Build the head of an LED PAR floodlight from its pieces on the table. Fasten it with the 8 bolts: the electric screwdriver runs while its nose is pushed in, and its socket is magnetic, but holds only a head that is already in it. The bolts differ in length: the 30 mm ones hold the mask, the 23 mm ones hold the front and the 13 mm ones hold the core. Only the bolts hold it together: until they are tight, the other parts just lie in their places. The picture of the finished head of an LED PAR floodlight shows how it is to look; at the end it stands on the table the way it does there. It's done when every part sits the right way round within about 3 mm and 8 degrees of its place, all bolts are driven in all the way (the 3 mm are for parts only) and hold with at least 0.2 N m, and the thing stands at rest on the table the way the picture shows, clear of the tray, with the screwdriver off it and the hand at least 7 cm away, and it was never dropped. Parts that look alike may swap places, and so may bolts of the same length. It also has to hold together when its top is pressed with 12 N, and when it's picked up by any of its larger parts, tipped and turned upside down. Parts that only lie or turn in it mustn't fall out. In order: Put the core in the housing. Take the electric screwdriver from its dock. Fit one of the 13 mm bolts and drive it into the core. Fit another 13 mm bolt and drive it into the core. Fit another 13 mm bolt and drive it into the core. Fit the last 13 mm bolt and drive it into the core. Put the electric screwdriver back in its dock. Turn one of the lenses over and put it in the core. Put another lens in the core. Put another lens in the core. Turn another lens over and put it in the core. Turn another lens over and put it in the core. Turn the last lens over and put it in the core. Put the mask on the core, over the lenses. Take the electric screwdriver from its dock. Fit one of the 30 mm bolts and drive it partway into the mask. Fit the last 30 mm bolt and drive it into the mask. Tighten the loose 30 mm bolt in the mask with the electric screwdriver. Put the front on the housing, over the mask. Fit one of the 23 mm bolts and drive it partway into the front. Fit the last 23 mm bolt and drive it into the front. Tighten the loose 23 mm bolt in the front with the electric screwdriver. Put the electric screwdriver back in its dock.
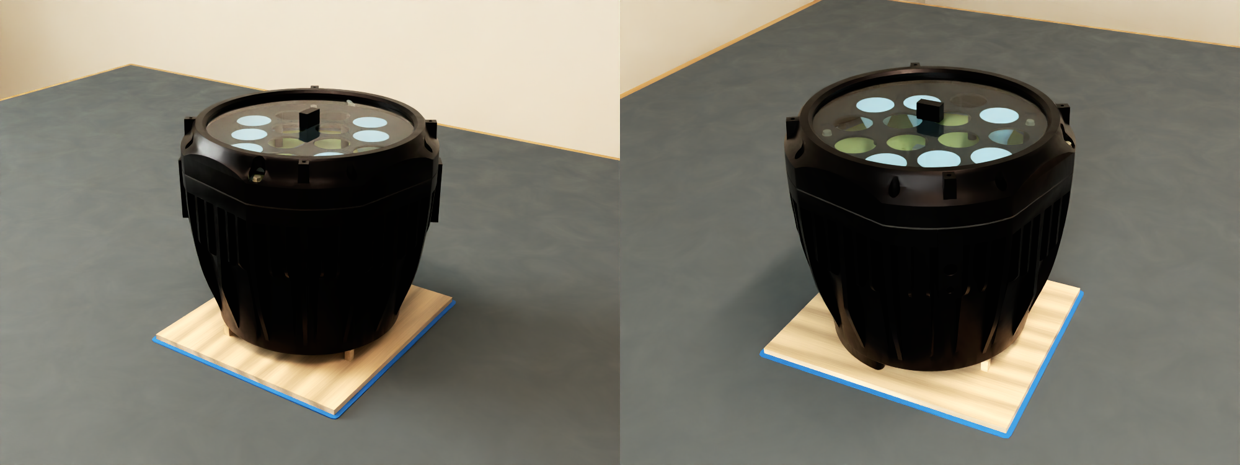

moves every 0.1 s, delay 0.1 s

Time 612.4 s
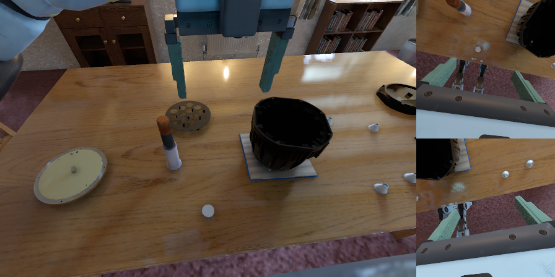C549 R601550305500600500599500513110e639510240 L506539307500600500599500513110e439518289

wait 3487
R500499500 L500499500
R500495500e499493498 L500494500
R500487499e499484497 L500487499e500487498
R500479499501500500500e499475496 L500479499501500500500e500479496
R500474500e498468495 L500474499e501473495
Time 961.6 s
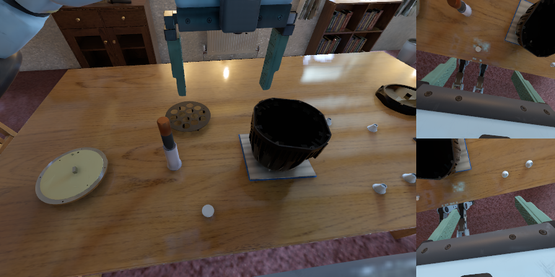C549 R601550306500600500599500513110e639509240 L505538307500600500599500513110e439518289

R500470500e497463495 L500471499e501470494
R500468499e497460495 L500468499e502468493
R500469499501500500500e499459495 L500468500501500500500e502468493
R500472500e500460497 L500472500e502471493
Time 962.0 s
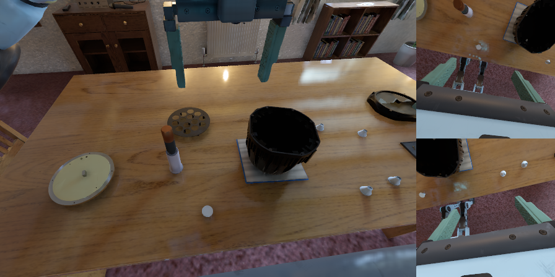C549 R600548309500600501599500513110e636505242 L505537310500600501599500513110e439516290

R500478500500500500500e501464499 L500478500500500500500e502476493
R500486501499500500500e502471502 L500486501499500500500
R500494502499500500500e503482504 L500495503
R500501502499500500500 L500502503499500500500e501503500
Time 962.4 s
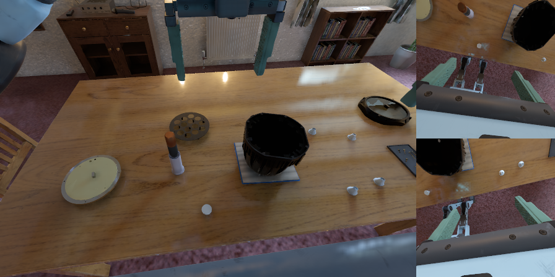C549 R599550315500600501599500513110e634503246 L504538316500600501599500513110e439517293

hold
hold
hold
L500498498500500500500
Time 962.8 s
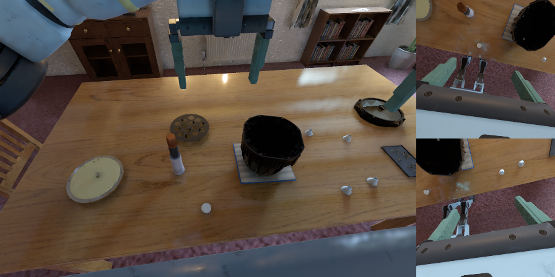C549 R599554318500600499599500513110e634505249 L504543319500600500599500513110e439522295

hold
hold
L500500501
hold
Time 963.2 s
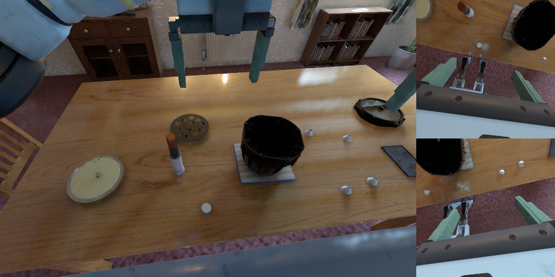C549 R599554318500600500599500513110e634505249 L504543319500600500599500513110e439522295

hold
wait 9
R501500499
R502500499500501500500
R504500499500502501500
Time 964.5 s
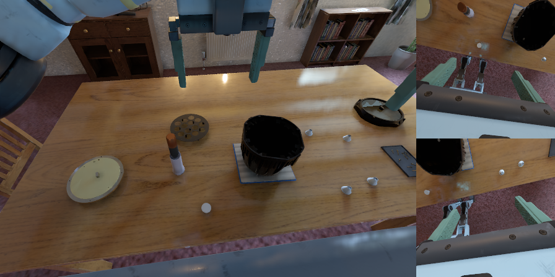C549 R599554318500600500599500513110e634505249 L504543319500600500599500513110e439522295

R505501498500502501500e503502495
R506501497501503501500
R507501496501503502500e505504492
R508502496500503502500
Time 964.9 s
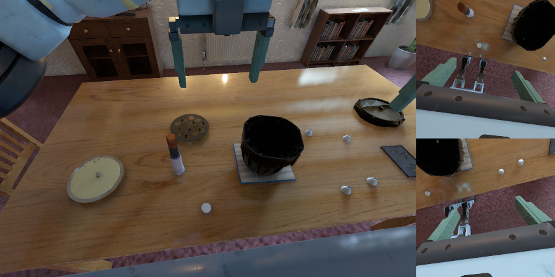C549 R601554317499600501600501509110e636507247 L504543319500600500599500513110e439522295

R509503496500504502500e505507492
R510504495500505503500
R509504495501505504500e506510490
R509505494501504504500
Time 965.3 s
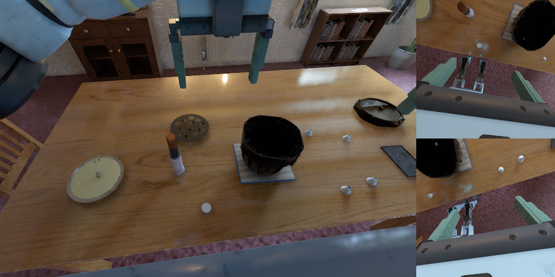C549 R605556315495600501600505503110e638511244 L504543319500600500599500513110e439522295

R508506494500504504500
R507507495500504504500e506512492
R507508495500504504500
R505509495499504505500
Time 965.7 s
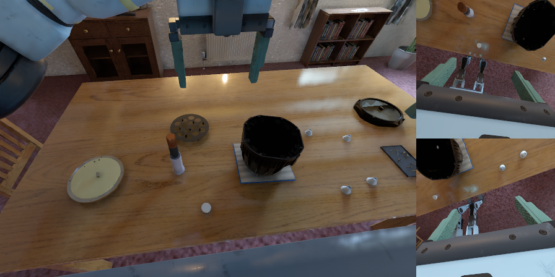C549 R609559313489599503599511497110e641516240 L504543319500600500599500513110e439522295

R503511496499504505500e506518495
R501511497500503505500e506520497
R499512498499502506500e505520498
R497512499499502506500e505520500
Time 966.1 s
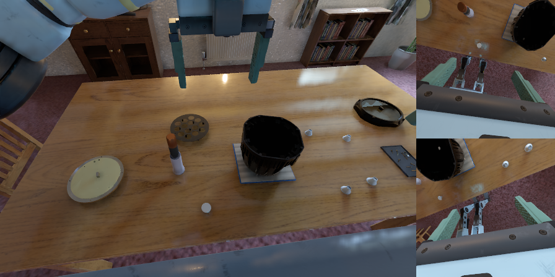C549 R610563311481598503598519491110e644524237 L504543319500600500599500513110e439522295

R494512500499502506500e504521503
R491510502500501505500e503519504
R489513502499499505500e502520508
R487509504499498505500e501518510
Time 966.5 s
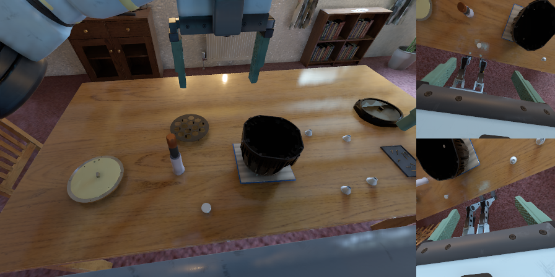C549 R608568311472596502595528488110e646533238 L504543319500600500599500513110e439522295

R485509505499498504500
R484509505499498504500e500516513
R483505506499497503500
R481505506499496502500
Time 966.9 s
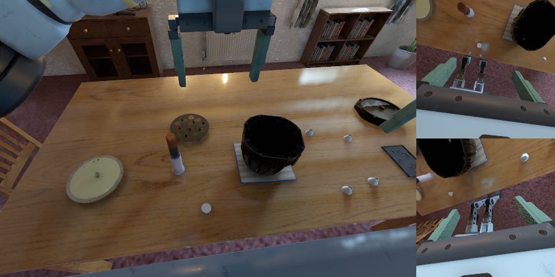C549 R602571312466594500594534491110e646539242 L504542319500600500599500513110e439521295

R481504507499496501500e497507517
R480503507499496501500
R480501507500495500500e496502518
R481502506500495499500e495499518 Le500506502
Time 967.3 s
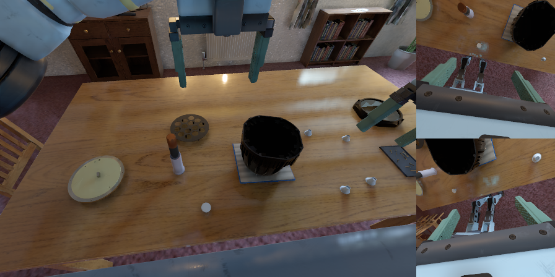C549 R593575317464593497593536496110e644546251 L504544320500600500599500513110e439522295

R482495506501496498500
R481496505500495497500e494496520
R484494505501495496500e494490517
R486496505501496495500
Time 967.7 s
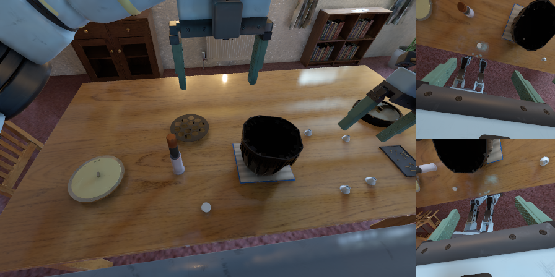C549 R585574319467594494594533503110e642545259 L504544320500600500599500513110e439523296

R487495504501496495500e493490515
R489494504501497495500e494486513
R491493504501498495500e494485511
R493495502501498494500e494488511
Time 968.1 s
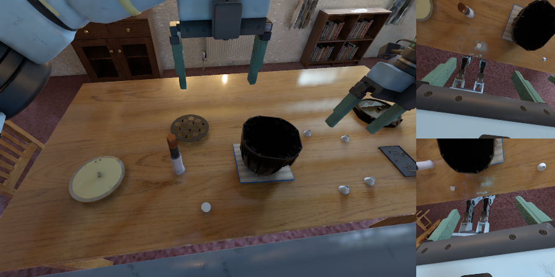C549 R579572321474597494596526509110e639540266 L504544320500600500599500513110e439523296

R494491503502498494500e494484508
R496494502501498494500e494485507
R497492503502499494500 Le500500501
R498495502501499494500e495486505
